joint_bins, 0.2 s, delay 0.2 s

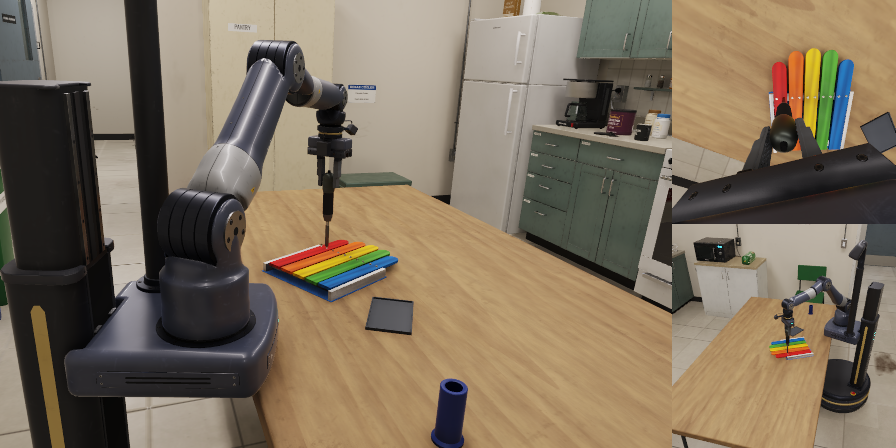R joints -69 52 45 0 83 9, 279 560 218, 0 -1 -100, 87 -50 0, 34. Torso joints 472. Base. Camera 234 -770 522, 5 95 -30, 100 -4 4

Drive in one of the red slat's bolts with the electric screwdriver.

128 128 128 128 128 128 0 128 128 128 128
